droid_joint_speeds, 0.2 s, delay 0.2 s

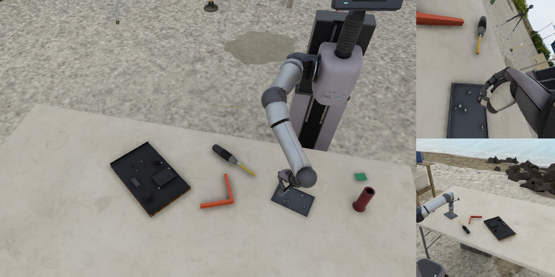R joints 102 22 53 67 119 98 4, 502 -152 52, 5 6 -100, -86 -50 -7, 0, tips 15 34 90, 16 45 91, 6 37 57, -8 35 51. Torso joints 694. Base. Camera 1221 -280 1125, -64 -15 -76, -21 98 -1

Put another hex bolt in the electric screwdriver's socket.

[0.13, 0.15, -0.07, 0.37, -0.33, -0.13, -0.48, 1.00, 0.000, 0.000, 0.000, 0.000, 0.000, 0.000, 0.000, 0.000, 0.000, 0.000, 0.000, 0.000, 0.000, 0.000, 0.000, 0.00]
